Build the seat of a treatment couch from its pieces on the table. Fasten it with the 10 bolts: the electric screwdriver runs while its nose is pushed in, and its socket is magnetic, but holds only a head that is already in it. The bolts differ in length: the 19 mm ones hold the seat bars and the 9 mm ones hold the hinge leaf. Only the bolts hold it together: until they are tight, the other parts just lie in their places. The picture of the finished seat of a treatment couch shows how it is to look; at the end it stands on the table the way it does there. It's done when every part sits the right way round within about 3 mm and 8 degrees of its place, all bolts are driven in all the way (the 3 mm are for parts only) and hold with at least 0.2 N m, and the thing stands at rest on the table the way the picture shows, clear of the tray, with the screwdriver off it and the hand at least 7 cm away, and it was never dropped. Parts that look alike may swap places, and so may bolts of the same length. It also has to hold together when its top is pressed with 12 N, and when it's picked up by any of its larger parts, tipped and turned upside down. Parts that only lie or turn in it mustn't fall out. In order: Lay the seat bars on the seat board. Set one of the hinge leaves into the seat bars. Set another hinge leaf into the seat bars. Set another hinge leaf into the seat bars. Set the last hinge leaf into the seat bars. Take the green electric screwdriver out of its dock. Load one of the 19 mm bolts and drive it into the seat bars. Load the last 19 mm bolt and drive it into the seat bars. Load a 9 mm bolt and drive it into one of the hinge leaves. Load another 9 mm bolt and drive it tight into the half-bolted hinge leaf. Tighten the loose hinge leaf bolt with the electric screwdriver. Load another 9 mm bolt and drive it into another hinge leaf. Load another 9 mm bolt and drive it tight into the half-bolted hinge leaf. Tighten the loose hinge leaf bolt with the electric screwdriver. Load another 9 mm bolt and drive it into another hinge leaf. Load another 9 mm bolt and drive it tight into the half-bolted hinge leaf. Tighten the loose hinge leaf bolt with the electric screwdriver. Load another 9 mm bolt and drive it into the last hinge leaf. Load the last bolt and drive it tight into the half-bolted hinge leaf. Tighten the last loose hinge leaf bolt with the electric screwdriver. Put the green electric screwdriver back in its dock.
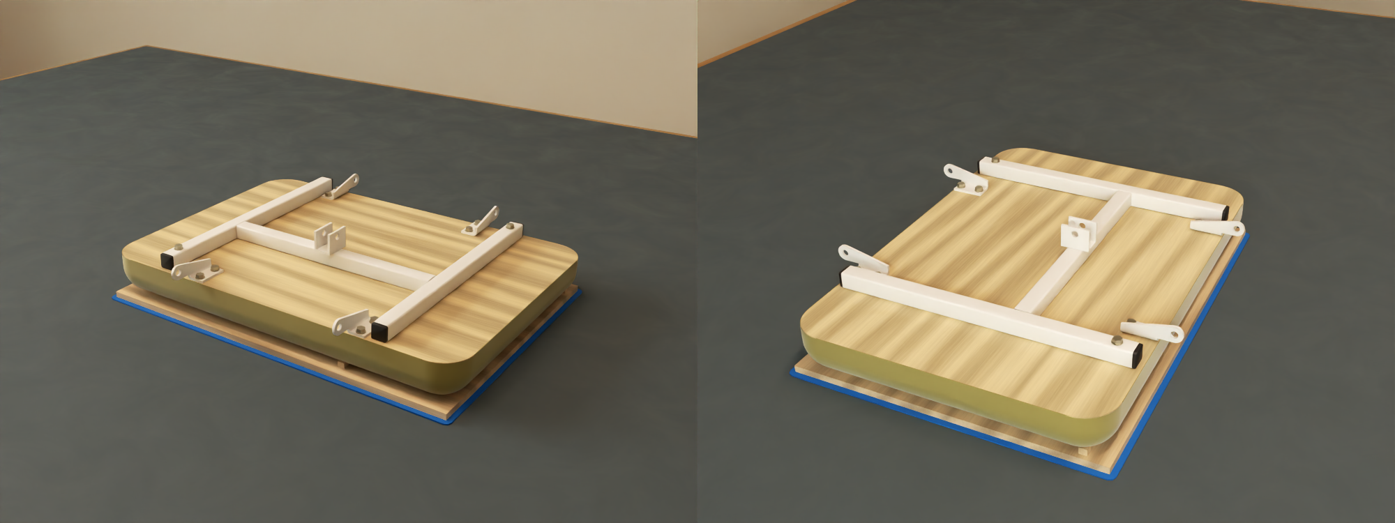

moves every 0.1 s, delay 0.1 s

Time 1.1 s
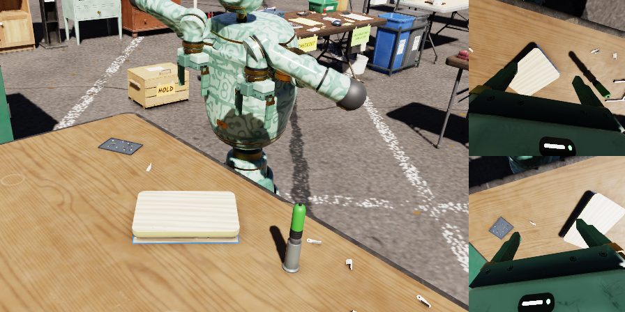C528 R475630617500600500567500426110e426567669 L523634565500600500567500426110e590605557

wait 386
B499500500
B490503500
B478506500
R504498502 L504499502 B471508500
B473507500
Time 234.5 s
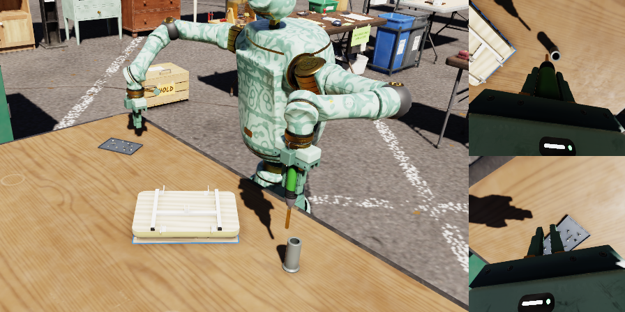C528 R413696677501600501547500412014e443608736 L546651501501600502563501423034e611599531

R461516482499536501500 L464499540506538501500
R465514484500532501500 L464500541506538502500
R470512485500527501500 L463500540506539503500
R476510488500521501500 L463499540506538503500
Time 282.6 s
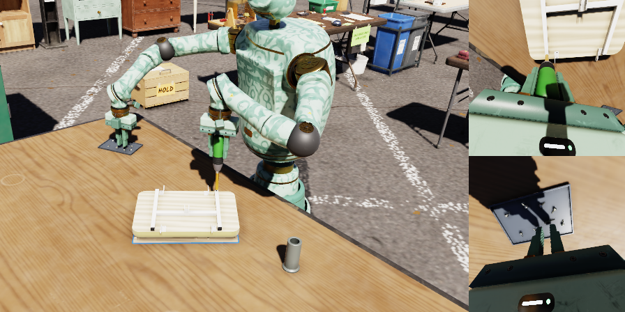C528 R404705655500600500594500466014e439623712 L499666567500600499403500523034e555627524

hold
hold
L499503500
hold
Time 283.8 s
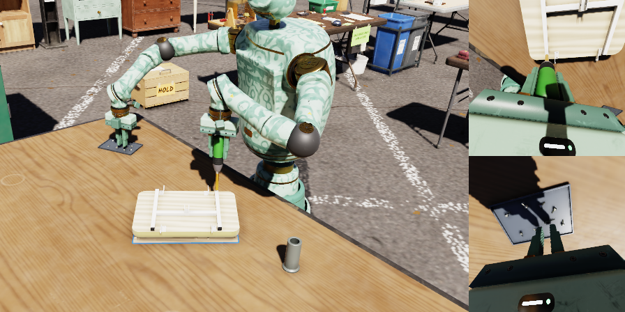C528 R404705655500600500594500466014e439623712 L499667567500600499403500523034e555627524

hold
L500503500
hold
hold
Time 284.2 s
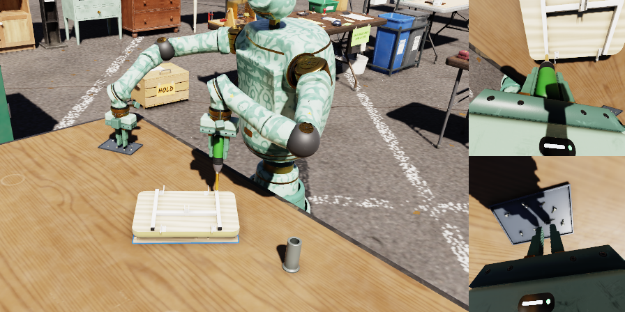C528 R404705655500600500594500466014e439623712 L499667567500600499403500523034e555628524

hold
hold
hold
hold
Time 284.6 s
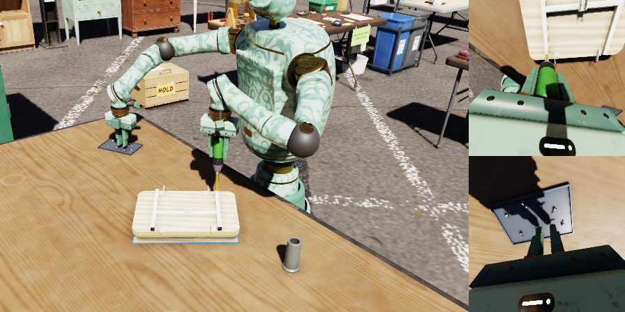C528 R404705655500600500594500466014e439623712 L499667567500600499403500523034e555628524

L500503500
hold
hold
hold
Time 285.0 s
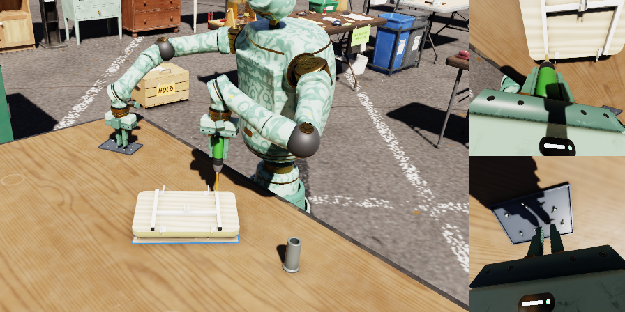C528 R404705655500600500594500466014e439623712 L499667567500600499403500523034e555628524

L500503500
hold
hold
hold
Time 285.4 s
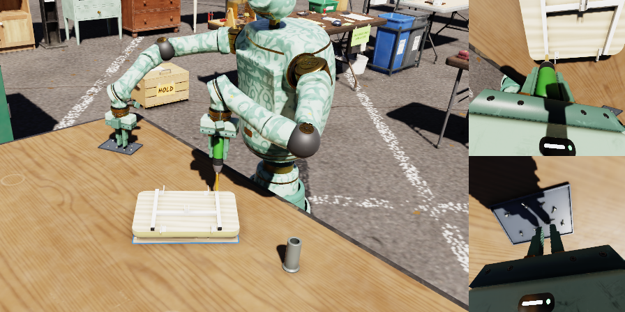C528 R404705655500600500594500466014e439623712 L499667567500600500403500523034e555628524

L500503501
hold
hold
L500503500
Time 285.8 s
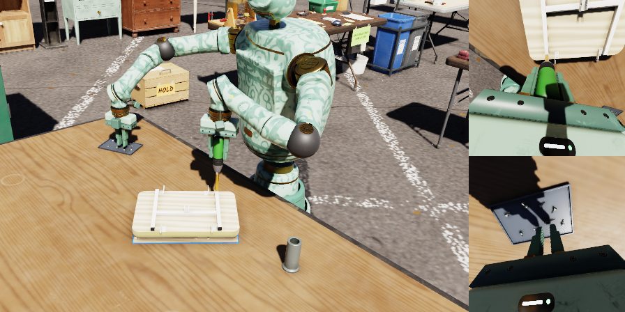C528 R404705655500600500594500466014e439623712 L499667567500600499403500523034e555628524

hold
hold
hold
hold
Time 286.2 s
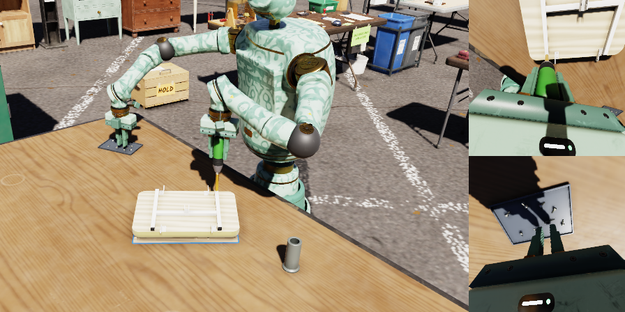C528 R404705655500600500594500466014e439623712 L499667567500600499403500523034e555628524

hold
hold
L500503501
hold
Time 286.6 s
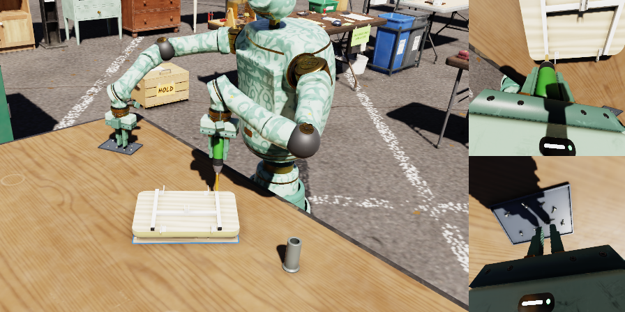C528 R404705655500600500594500466014e439623712 L499667567500600499403500523034e555628524

hold
hold
L500503500
hold
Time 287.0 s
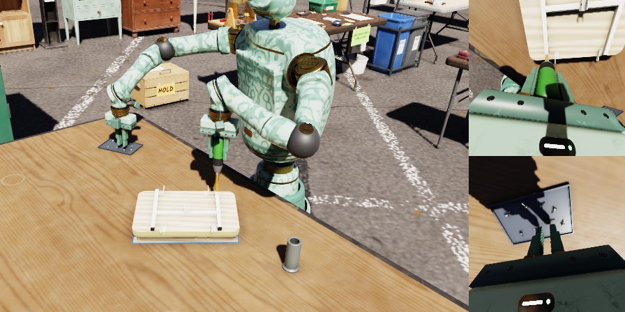C528 R404705655500600500594500466014e439623712 L499667567500600499403500523034e555628524

hold
hold
hold
hold
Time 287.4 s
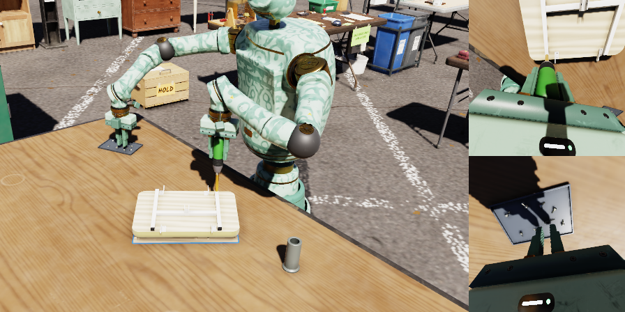C528 R404705655500600500594500466014e439623712 L499668567500600499403500523034e555628524

L500503501
hold
hold
L500503500
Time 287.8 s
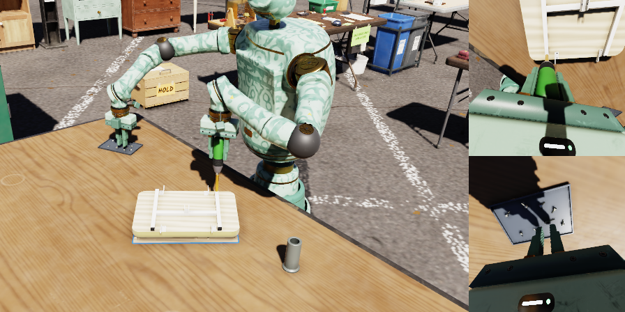C528 R404705655500600500594500466014e439623712 L499668567500600499402500522034e555628524

hold
hold
hold
hold
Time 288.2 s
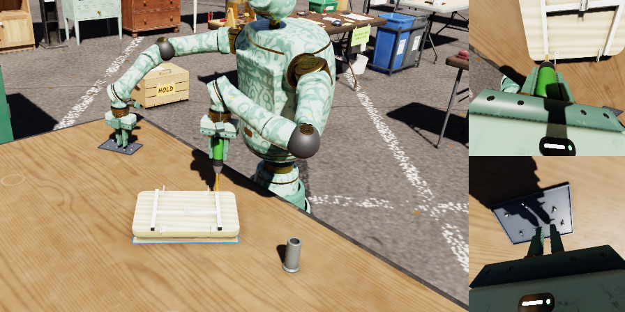C528 R404705655500600500594500466014e439623712 L499668567500600499403500523034e555628524

hold
L500502500
L500497501
L500492501
L501492504
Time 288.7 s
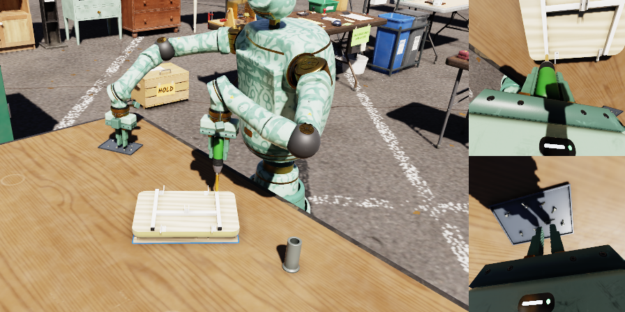C528 R404705655500600500594500466014e439623712 L499667567500600499403500523034e555628524

L502491507
L503494506
hold
hold
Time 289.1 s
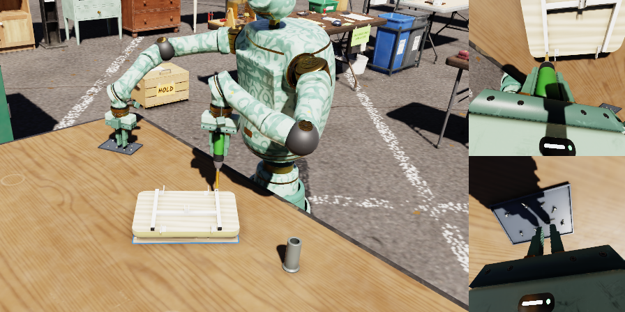C528 R404705655500600500594500466014e439623712 L500665569499600499403499523034e554626523

hold
hold
hold
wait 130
R501500501500499500497
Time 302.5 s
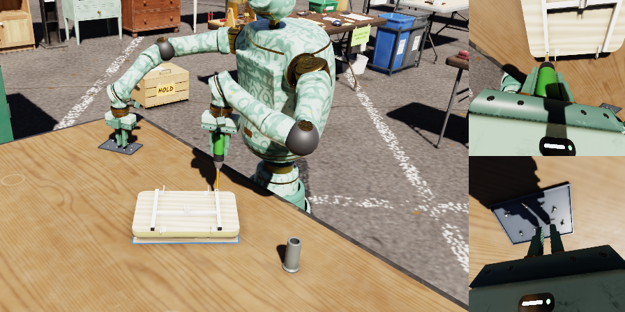C528 R404705655500600500594500466014e439623712 L500665569499600500403499523034e554626523

R502502505500497500496
R502504507500497500500
R502505505500498500500 L500498501
R501504502
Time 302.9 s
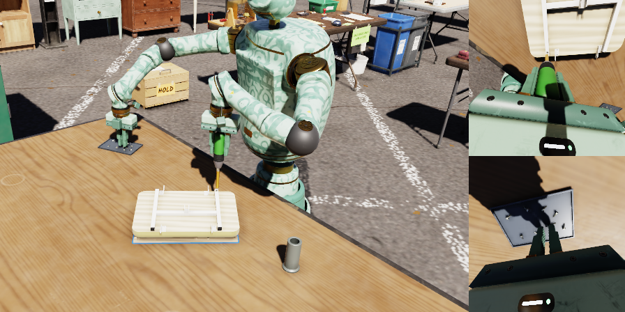C528 R405707657500600500595500469009e439623714 L500665569499600500403499523034e554626523

R500503501500499500500
hold
R501501500
hold
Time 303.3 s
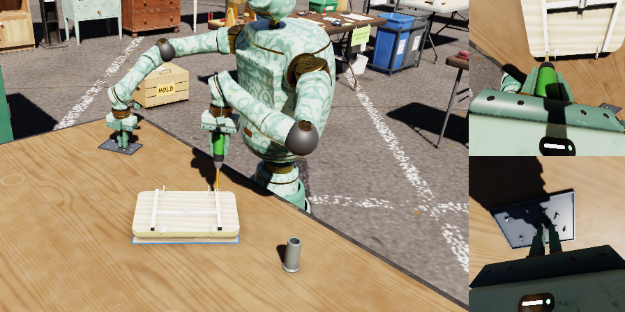C528 R405708657500600500595500470009e439624714 L500665569499600500403499523034e554626523

hold
R500500500
hold
R501500501500500500497
R501500501
R501500501500500500497
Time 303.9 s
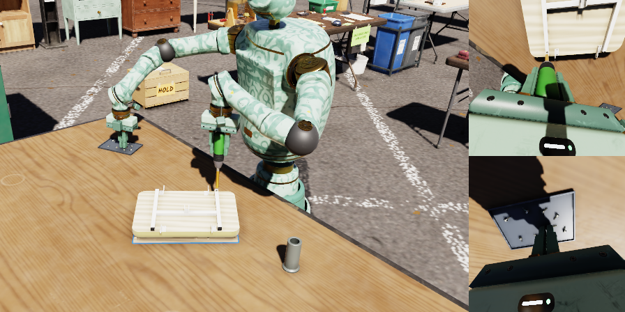C528 R405708657500600500595500470003e439625714 L500665569499600500403499523034e554626523

R500500500
hold
R500500500500500500508
hold
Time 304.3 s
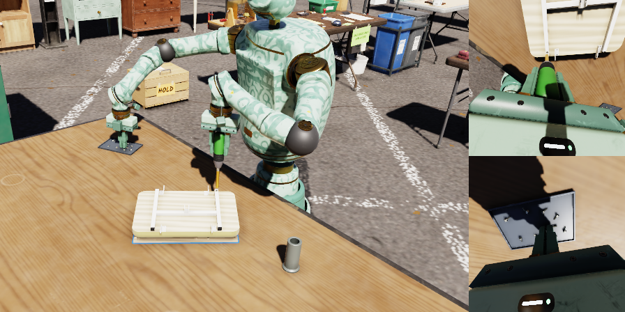C528 R405708657500600500595500470002e439625714 L500665569499600500403499523034e554626523

hold
R501499501500501500508
R500497501
R499494501500504500500
R498494503500512500500
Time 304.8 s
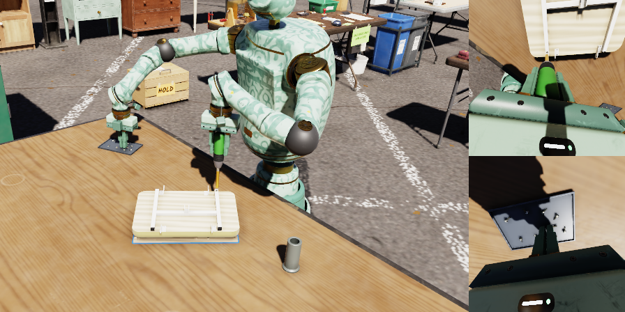C528 R405708657500600500595500469003e439624714 L500665569499600500403499523034e554626523

R496496506500519500500
R494498508500525500500
R493499508500527500500
R494500507500523501500
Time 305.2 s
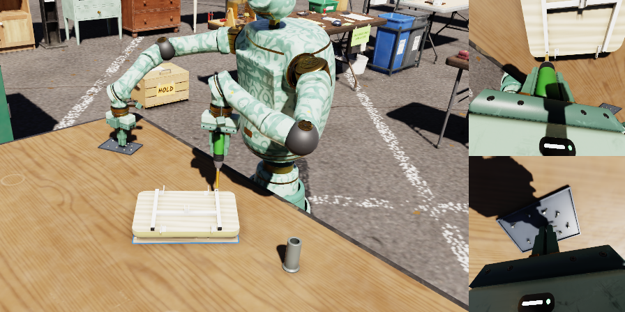C528 R403706659500600500585500447003e439623715 L500665569499600500403499523034e554626523

R496501505500516501500
R498503503500509500500
R500504501500504500500
R500503500
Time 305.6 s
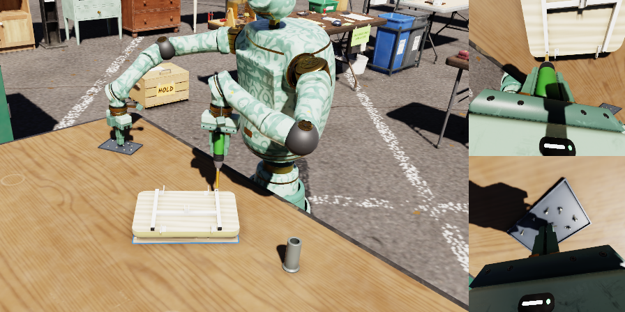C528 R401707661500600500568500427003e439623715 L500665569499600500403499523034e554626523

hold
R501501501
R501501501500500500515
R501500501500500500507
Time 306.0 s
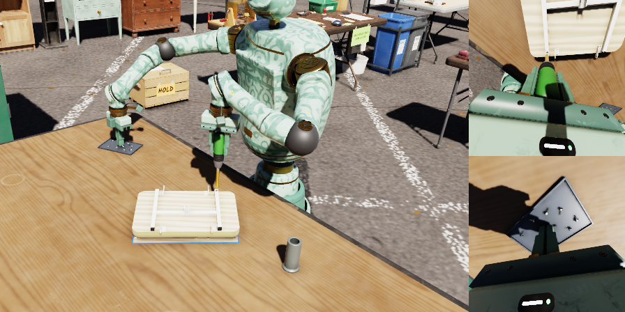C528 R401708661500600500568500426003e439624715 L500665569499600500403499523034e554626523

R500500500
hold
hold
hold
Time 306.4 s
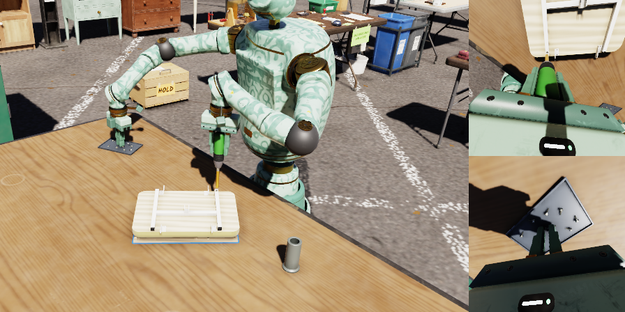C528 R401708661500600500568500426009e439624715 L500665569499600500403499523034e554626523

R501498500
R501494500500498500500
R501490500500492500504
R502492499500481500500
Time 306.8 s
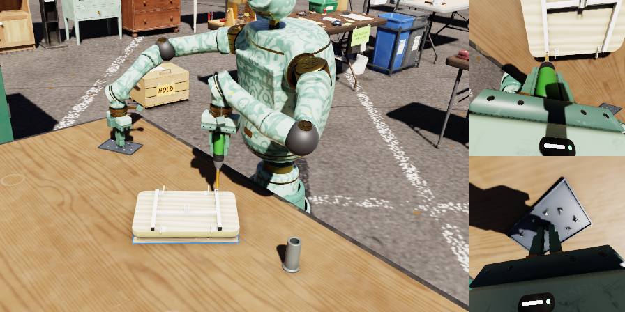C528 R401707661500600500568500427009e439623715 L500665569499600500403499523034e554626523

R503496498500470500500
R504498498500461500500e500500501
R504498498500456500500
R504499498500455500500
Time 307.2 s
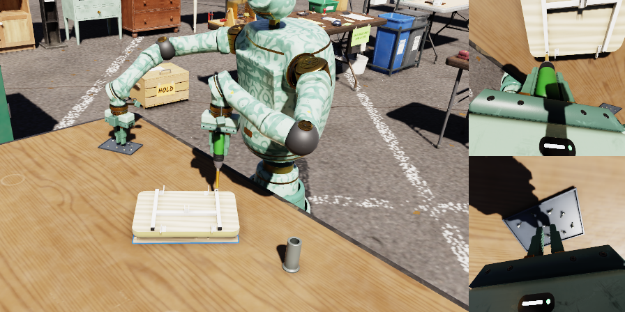C528 R402705661500600500591500459013e439623716 L500665569499600500403499523034e554626523

R504500498500455500500
R504499497500456500500
R504499498500458500500
R503499498500463500500
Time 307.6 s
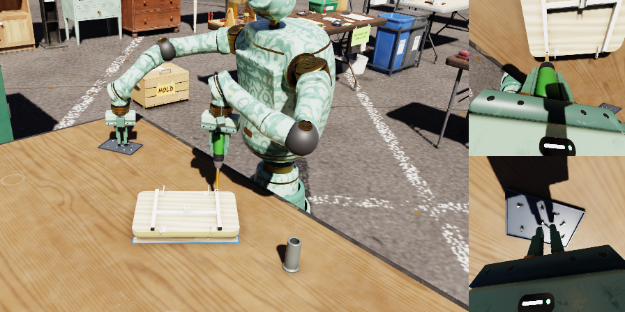C528 R404705660500600500597500523013e440625717 L500665569499600500403499523034e554626523

R503499499500470500500e500500499
R502500498500479500500
R501499499500486500500
R501500500500493500500
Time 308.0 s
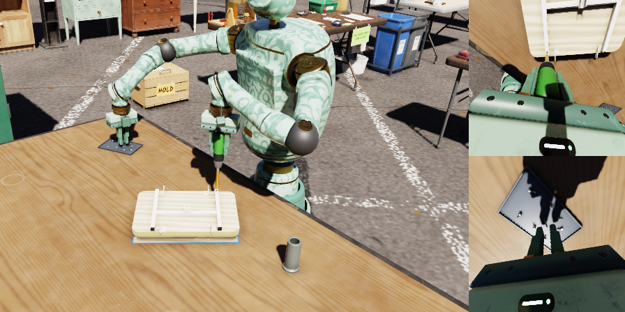C528 R404705659500600500578500563013e440625717 L500664569499600500403499523034e554626524

hold
hold
R501499500
hold
hold
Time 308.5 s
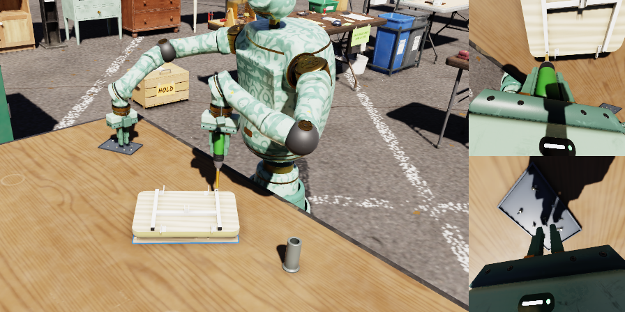C528 R405705658500600500574500567013e440626717 L500665569499600500403499523034e554626524

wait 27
R500499500500500500497
R500501501500500500507
R499503502
R499504503
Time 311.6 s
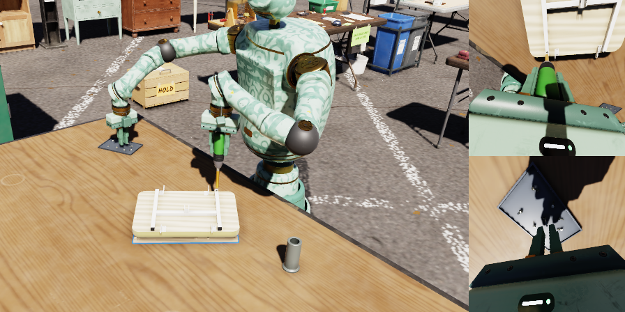C528 R404705659500600500574500567010e440626716 L500665569499600500403499523034e554626524

R499504502
R500504501
R500504500
R500504500
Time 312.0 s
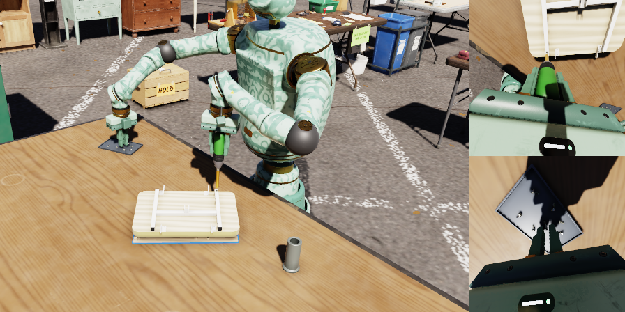C528 R404707659500600500574500567010e440627716 L500665569499600500403499523034e554626524

R500503501
R501502501500501500500
R500501500
R500501500
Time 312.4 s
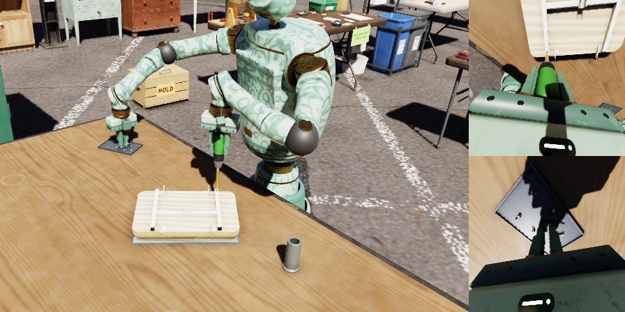C528 R404709659500600500574500567010e441628716 L500665569499600500403499523034e554626524

R500501500
hold
R501500500
R501500500
R501501501
hold
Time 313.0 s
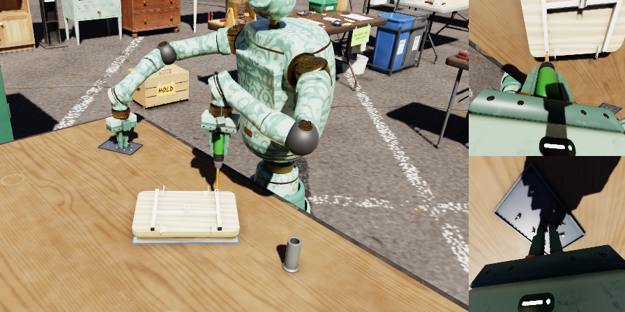C528 R404709659500600500574500567010e441628716 L500665569499600500403499523034e554626524

R500499500
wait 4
R501500501
hold
hold
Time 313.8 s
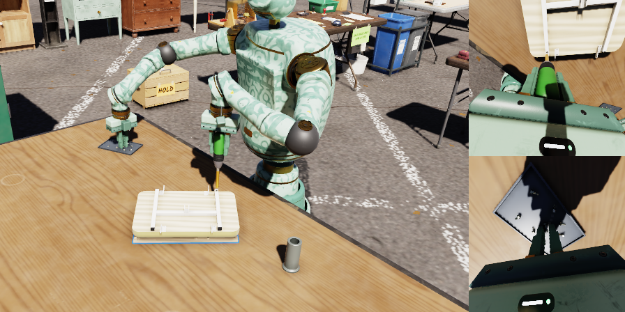C528 R404709659500600500574500567010e441628716 L500665569499600500403499523034e554626524

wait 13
R500499500500500500497
R500499500500500500509
R500500500500500500497
R501500500500500500497
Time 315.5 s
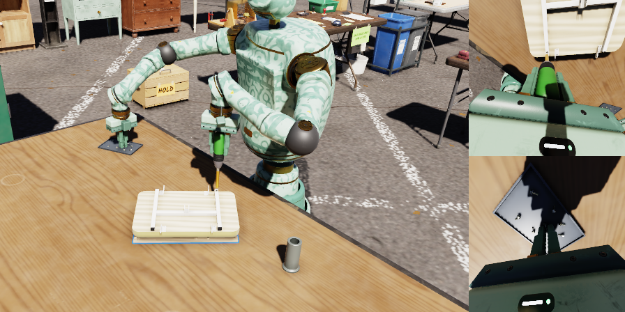C528 R404709659501600500574499567010e441628716 L500665569499600500403499523034e554626524

hold
R500499501500500500497
hold
R500500500
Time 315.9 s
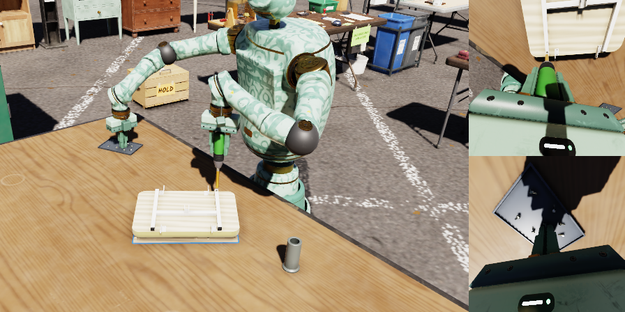C528 R404709659501600500574499567002e441628716 L500665569499600500403499523034e554626524

R501500499500500500509
hold
hold
hold
